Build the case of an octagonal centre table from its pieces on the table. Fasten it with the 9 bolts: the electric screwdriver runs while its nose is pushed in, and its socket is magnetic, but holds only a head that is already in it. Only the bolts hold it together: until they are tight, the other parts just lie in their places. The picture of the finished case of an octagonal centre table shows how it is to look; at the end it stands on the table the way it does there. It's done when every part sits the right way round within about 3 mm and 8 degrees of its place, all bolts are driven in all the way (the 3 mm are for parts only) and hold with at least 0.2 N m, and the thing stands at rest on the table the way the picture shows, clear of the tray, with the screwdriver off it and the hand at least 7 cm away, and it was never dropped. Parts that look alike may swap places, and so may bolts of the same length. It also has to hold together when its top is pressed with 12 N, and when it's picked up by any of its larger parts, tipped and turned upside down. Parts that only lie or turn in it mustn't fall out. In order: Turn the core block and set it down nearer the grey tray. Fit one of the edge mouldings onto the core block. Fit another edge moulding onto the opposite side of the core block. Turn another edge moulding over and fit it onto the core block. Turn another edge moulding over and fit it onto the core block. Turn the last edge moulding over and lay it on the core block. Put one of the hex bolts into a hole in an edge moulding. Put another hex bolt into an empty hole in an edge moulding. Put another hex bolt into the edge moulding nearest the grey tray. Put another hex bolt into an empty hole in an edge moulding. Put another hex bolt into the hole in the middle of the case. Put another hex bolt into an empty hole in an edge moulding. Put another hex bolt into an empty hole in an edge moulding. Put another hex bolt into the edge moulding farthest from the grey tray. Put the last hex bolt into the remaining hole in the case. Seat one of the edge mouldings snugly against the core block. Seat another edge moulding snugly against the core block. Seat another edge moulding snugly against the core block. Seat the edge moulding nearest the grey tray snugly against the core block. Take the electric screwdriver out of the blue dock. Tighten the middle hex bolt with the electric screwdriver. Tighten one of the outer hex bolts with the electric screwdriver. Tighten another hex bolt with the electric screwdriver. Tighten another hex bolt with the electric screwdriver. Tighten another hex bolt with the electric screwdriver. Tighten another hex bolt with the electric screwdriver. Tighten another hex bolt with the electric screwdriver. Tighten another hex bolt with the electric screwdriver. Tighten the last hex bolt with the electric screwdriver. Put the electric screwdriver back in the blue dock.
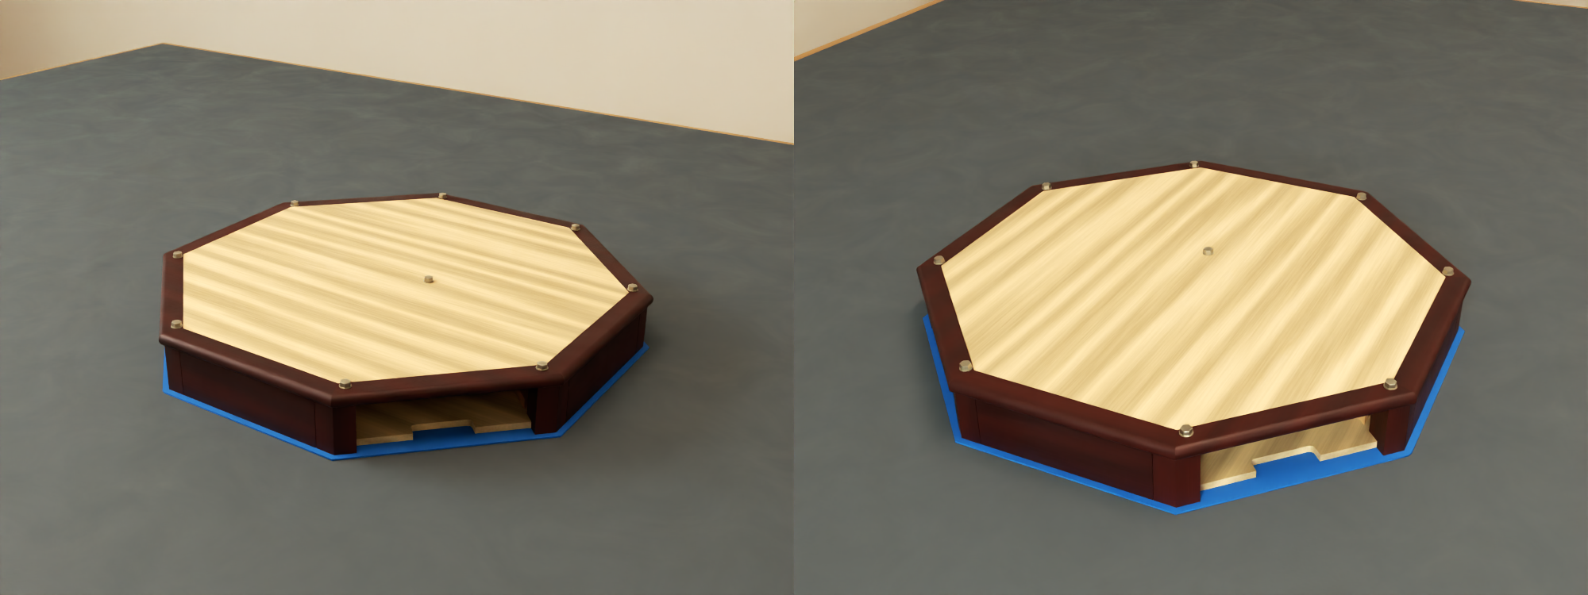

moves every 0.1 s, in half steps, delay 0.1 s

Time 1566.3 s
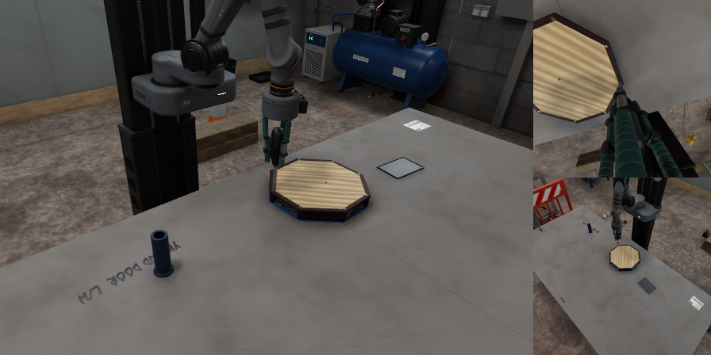C531 R513640506498600504461503408035e491514517

R500504500
hold
hold
hold
hold
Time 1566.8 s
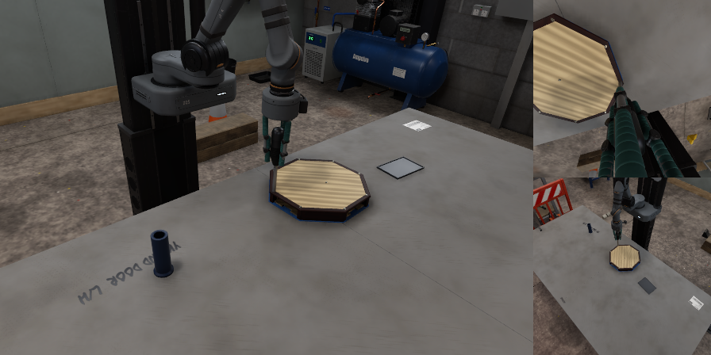C531 R513640506498600504460503408035e491514517

R500502500
R500496500
R500490500
R500480498
R496464494
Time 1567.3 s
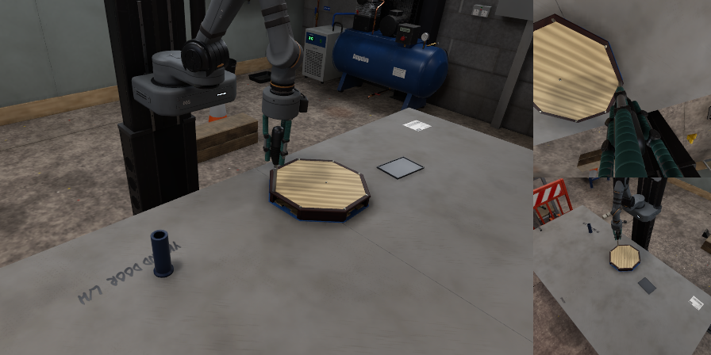C531 R513639506498600504460503408035e490514517

R483448481
R472438468
R463428459
R456428451
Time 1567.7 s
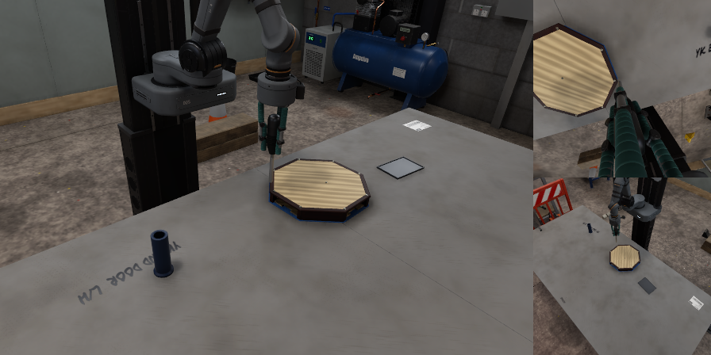C531 R509627501498600504460503408035e479509519

R452436445
R449452440
R443472432
R438486424
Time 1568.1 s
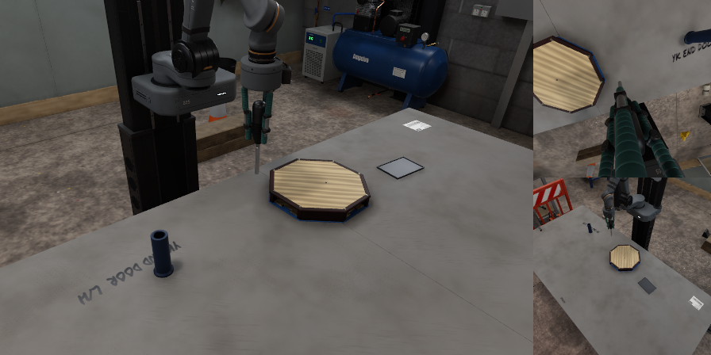C531 R498614488499600504460503409035e465506519

R434494421
R434498419
R434498421
R434498421
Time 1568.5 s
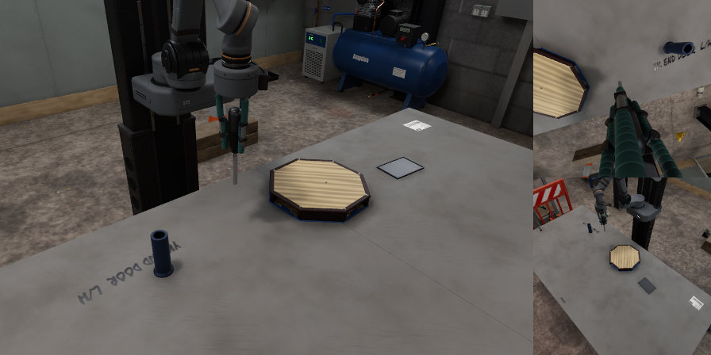C531 R484613471498600505460504409035e459507511

R434498421
R434500421
R434500421
R434500421
